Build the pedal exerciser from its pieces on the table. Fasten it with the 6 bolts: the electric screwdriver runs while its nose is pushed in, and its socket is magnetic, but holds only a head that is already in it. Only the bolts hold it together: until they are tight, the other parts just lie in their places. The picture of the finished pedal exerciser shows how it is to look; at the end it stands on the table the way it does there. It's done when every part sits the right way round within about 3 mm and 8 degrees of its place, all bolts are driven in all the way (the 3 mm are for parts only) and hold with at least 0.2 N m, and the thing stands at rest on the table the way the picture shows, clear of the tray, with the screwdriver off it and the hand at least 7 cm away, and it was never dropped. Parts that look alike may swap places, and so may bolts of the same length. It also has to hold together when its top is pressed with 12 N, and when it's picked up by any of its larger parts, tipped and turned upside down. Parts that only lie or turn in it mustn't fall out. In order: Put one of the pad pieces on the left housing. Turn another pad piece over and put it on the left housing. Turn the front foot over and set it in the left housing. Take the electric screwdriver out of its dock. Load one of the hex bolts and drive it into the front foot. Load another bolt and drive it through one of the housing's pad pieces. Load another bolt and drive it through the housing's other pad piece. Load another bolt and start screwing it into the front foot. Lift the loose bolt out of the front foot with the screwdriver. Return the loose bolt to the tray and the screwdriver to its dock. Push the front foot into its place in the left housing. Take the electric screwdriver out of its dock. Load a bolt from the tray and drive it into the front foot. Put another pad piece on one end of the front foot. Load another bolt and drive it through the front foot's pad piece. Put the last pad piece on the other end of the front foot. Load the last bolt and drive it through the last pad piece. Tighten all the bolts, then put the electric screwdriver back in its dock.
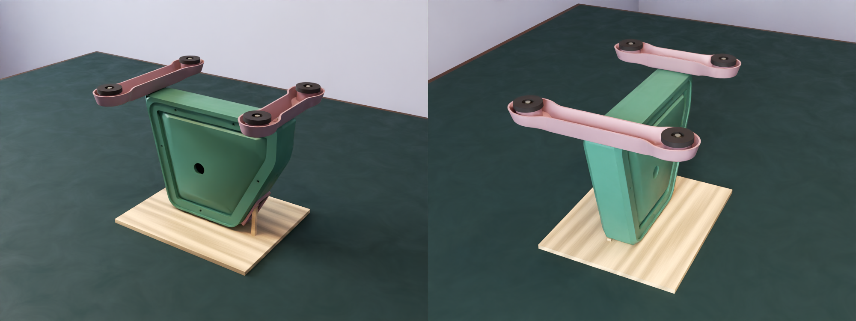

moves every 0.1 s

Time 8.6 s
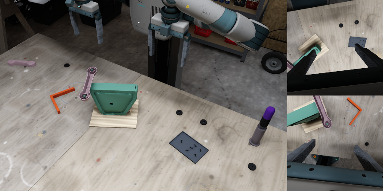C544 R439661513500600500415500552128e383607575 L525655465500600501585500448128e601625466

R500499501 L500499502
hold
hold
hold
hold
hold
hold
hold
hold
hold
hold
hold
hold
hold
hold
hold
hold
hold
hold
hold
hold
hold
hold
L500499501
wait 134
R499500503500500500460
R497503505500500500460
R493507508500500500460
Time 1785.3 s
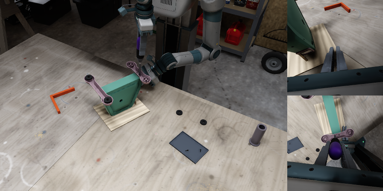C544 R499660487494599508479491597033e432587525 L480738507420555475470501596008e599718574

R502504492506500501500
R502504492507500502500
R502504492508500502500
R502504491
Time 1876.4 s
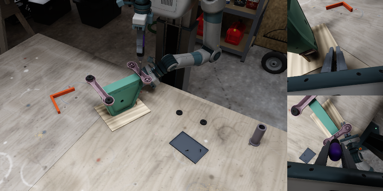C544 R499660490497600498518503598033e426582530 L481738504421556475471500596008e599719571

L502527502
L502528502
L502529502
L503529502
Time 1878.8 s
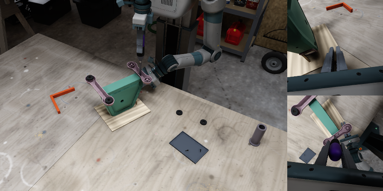C544 R499660490497600498518503598033e426582530 L481738504420555475471500596008e600719571

R498499498503500496500
R498502497505500495500
R497504495506501495500
R496507493
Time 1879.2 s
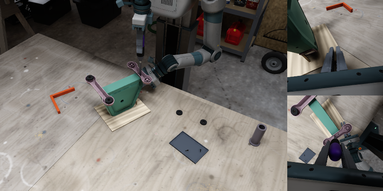C544 R499660490497600499518502598033e426583529 L481738504420555475471501596008e600719571

R496508493
hold
hold
hold
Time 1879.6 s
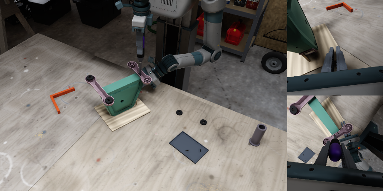C544 R499661489499600500518500598033e426585529 L481738504420555475470501596008e600719571

hold
hold
hold
hold
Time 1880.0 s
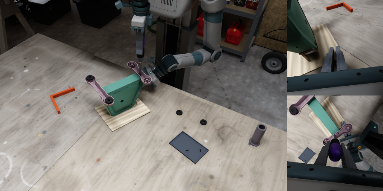C544 R499661489499600500519500598033e425585529 L481738504420555475470501596008e600719571

hold
hold
R496505495505500497500
R495506494508500496500
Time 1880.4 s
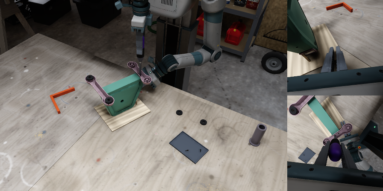C544 R499661489499600501519499598033e425585529 L481738504420555475470501596008e600719571

R495507492508500496500
R494508491508500496500
R494508492
R494508493 L502531502
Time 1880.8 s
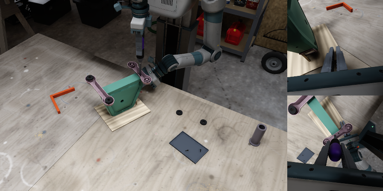C544 R498661487500600504518496598033e426586528 L481738504420555475470501596008e600719571

hold
hold
hold
hold
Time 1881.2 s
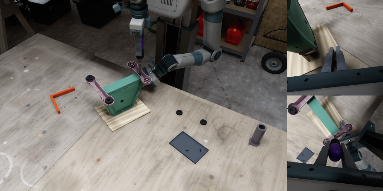C544 R498661487501600505518495598033e426587528 L481738504420555475470501596008e600719571

hold
hold
hold
hold
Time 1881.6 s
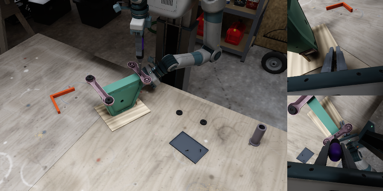C544 R498661487501600505518495598033e426587528 L481738504420555475470501596008e599719571

R495508495505501497500
R495508494508501496500
R494509493
R494510492507500496500
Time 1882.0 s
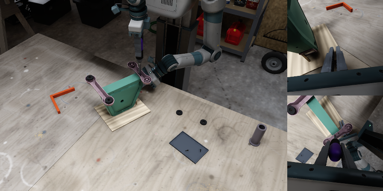C544 R497661486502600508519492598033e426588528 L481738504420555475470501596008e600719571

hold
R495510495
hold
hold
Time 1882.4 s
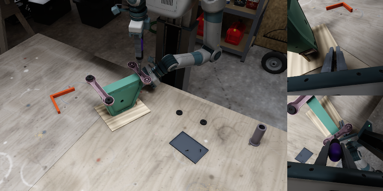C544 R498661486502600509518491598033e427589527 L481738504420555475470501596008e599719571

hold
hold
hold
hold
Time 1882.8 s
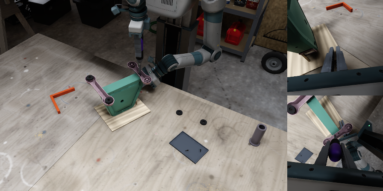C544 R498661486502600509518490598033e427589527 L481738504420555475470501596008e599719571

hold
hold
R495510495506501497500
R495510494507501496500
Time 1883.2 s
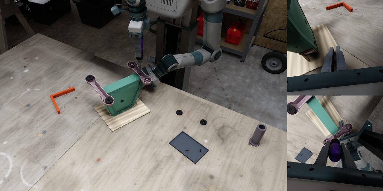C544 R498661485502600509518490598033e426589527 L481738504420555475470501596008e599719571

R494510493508501496500
R493511492
hold
hold
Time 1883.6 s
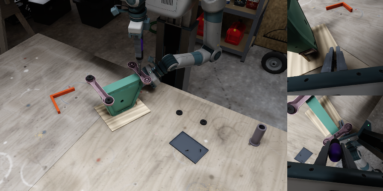C544 R498661485503599511518489598034e427590527 L481738504420555475470501596008e599719571

hold
hold
hold
hold
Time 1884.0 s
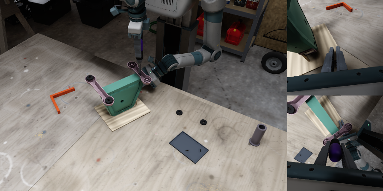C544 R497661485504599511518488598034e427590527 L481738504420555475470501596008e599719571

hold
hold
hold
hold
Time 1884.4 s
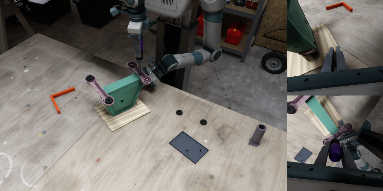C544 R497661485504599511518488598034e426590527 L481738504420555475470501596008e599719571

R494511492507501497500
R493512491509501497500
R493512490
R492512489
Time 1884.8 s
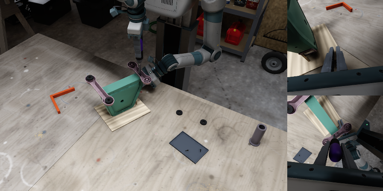C544 R497662485504599513518486597035e427591527 L481738504420555475470501596008e599719571

R492512488
hold
hold
hold
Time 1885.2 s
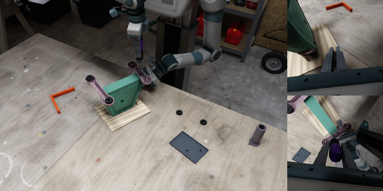C544 R497662485505599515517485597036e427591526 L481738504420555475470501596008e599719571

R492512488
hold
hold
hold
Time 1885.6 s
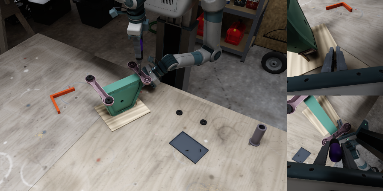C544 R497662485505599515517485597036e427591526 L481738504420555475470501596008e599719571

hold
hold
R492512488506501497500
R492512487508501497500
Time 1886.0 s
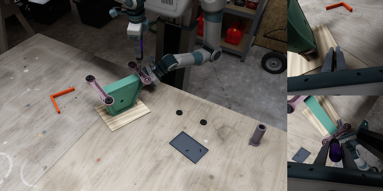C544 R497662485505599515517484597036e427591526 L481738504420555475470501596008e599719571

R492513486509501497500
R492513485
R492513484506501497490
R491513484505501497490
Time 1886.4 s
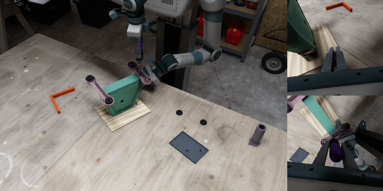C544 R498662485506598518517481597038e428593525 L481738504420555475470501596008e599719571

R491513484505502497490
hold
hold
hold
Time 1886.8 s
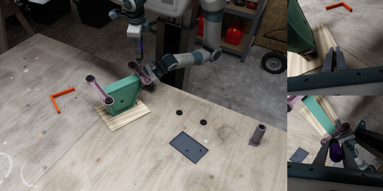C544 R498662485506598519517480597039e428593525 L481738504420555475470501596008e599719571

hold
R491513485504501498500
hold
hold
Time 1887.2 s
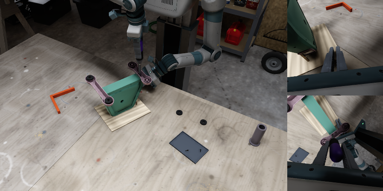C544 R498662485506598519517480597039e429593525 L481738504420555475470501596008e599719571

hold
hold
hold
hold
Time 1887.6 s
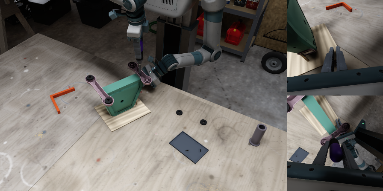C544 R498662485506598519517480597039e428593525 L481738504420555475470501596008e599719571

hold
hold
hold
hold
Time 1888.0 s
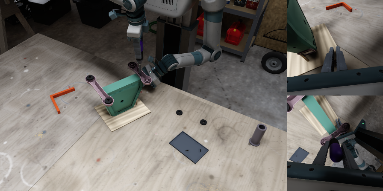C544 R498662485506598519517480597039e428593525 L481738504420555475470501596008e599719571

hold
hold
hold
R491510488502501499500
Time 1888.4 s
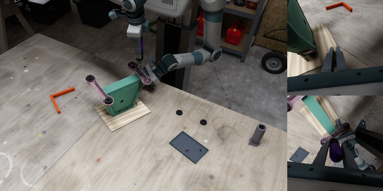C544 R498662485506598519517480597039e428593525 L481738504420555475470501596008e599719571

R491506490500501500500e497497503
R492505493497501501500
R493505496496501501500
R494504499495501502490
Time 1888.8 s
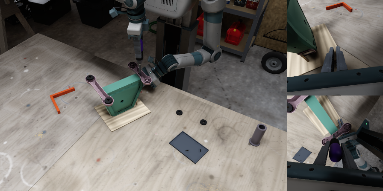C544 R498662485505599513517487598035e427590527 L481738504420555475471501596008e599720571

R496505502495501502464
R497504505495501503500
R499503508496501503500
R500503510495500503500
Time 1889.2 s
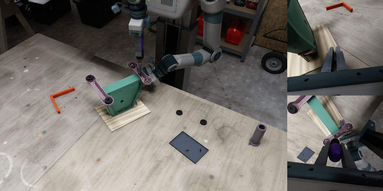C544 R498661487502600504518495598033e425587529 L481738504420555475471500596008e599719571

R500503511495500503500 L503531502
R499504508496500502500
R498504505
hold
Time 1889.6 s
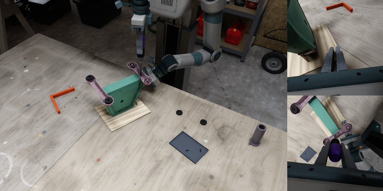C544 R499661489500600497518503598033e424584530 L481738504420555475471501596008e599719571

hold
hold
hold
hold
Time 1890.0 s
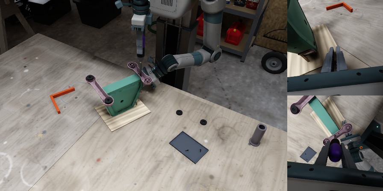C544 R499661489500600497518503598033e424583530 L481738504420555475471501596008e599719571

hold
hold
hold
hold
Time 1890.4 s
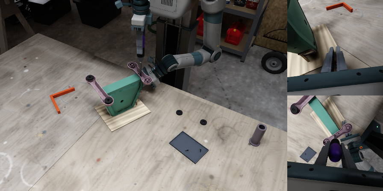C544 R499661489499600497518503598033e424583530 L481738504420555475470501596008e599719571

hold
hold
hold
hold
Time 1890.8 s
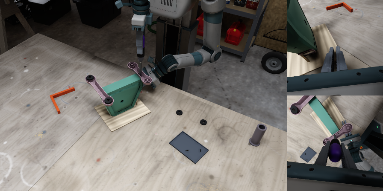C544 R499661489499600497518503598033e425583530 L481738504420555475470501596008e599719571

hold
hold
hold
hold
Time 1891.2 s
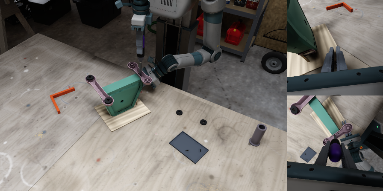C544 R499661489499600497518503598033e425583530 L481738504420555475470501596008e599719571

hold
hold
hold
hold
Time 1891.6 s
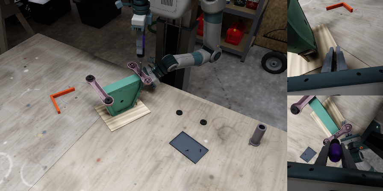C544 R499661489499600497518503598033e425583530 L481738504420555475470501596008e599719571

hold
hold
hold
hold
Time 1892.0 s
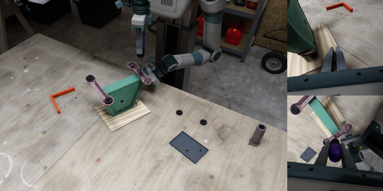C544 R499661489499600497518503598033e425583530 L481738504420555475470501596008e599719571

hold
hold
hold
hold
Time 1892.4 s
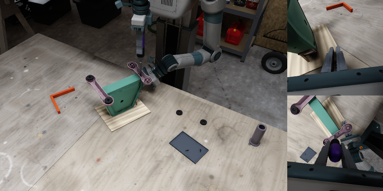C544 R499661489499600497518503598033e425583530 L481738504420555475471501596008e599719571

R498504500503500499500
hold
hold
hold
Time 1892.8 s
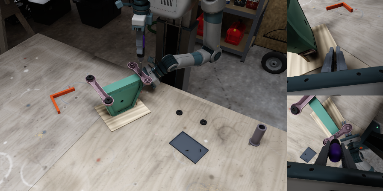C544 R499661489499600497518503598033e425583530 L481738504420555475471501596008e599719571

hold
hold
hold
hold
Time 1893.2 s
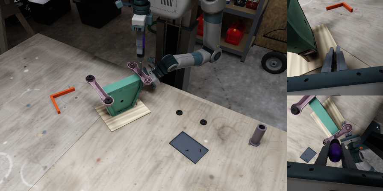C544 R499661489498600497518503598033e425583530 L481738504420555475471501596008e599719571

hold
hold
hold
hold
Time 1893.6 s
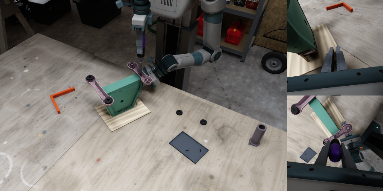C544 R499661489498600497518503598033e425583530 L481738504420555475470501596008e599719571

hold
hold
hold
hold
